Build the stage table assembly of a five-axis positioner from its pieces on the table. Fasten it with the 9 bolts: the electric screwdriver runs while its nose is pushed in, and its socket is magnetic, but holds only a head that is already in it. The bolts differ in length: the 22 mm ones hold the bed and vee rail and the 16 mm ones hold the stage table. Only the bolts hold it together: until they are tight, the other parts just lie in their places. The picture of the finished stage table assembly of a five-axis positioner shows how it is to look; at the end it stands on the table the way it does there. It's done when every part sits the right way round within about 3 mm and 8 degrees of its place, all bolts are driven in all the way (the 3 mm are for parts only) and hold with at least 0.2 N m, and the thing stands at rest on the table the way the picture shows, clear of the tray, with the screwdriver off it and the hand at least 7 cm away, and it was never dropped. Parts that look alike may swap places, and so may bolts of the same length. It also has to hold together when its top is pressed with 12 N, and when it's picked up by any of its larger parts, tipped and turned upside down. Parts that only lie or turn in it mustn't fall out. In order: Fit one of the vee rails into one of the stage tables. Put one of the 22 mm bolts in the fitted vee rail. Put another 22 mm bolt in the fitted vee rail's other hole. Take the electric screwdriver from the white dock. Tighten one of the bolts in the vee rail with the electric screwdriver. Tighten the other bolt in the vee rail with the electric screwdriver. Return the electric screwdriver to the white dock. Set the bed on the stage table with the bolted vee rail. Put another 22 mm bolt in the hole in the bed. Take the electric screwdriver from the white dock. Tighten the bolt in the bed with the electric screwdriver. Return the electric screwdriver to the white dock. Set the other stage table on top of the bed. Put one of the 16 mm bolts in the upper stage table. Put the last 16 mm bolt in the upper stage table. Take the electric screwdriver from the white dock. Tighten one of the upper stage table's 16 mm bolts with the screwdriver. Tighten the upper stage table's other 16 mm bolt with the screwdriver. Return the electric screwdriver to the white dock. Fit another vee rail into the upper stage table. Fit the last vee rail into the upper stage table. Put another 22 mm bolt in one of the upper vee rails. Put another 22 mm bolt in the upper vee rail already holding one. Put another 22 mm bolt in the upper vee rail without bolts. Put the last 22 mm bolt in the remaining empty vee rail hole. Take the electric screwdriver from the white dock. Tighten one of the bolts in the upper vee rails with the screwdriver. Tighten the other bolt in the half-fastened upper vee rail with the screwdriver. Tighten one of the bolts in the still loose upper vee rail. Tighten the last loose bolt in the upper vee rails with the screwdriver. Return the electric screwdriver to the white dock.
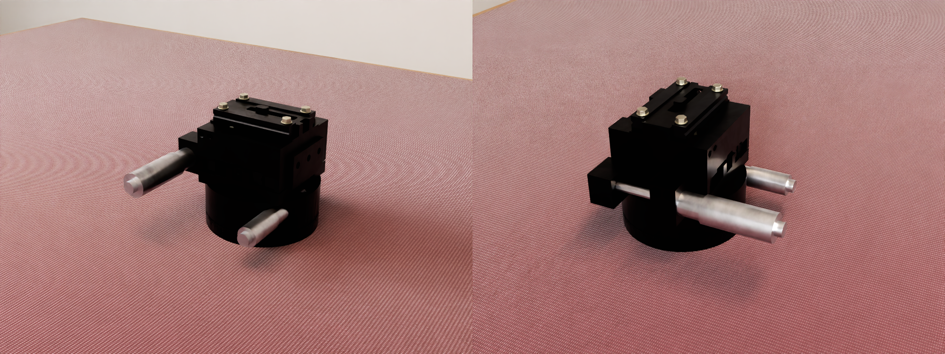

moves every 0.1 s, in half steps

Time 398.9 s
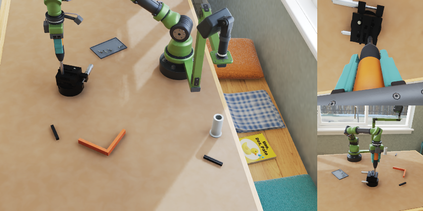C545 R416789613500600499514499401036e473746664

hold
R500510500
hold
R502510499
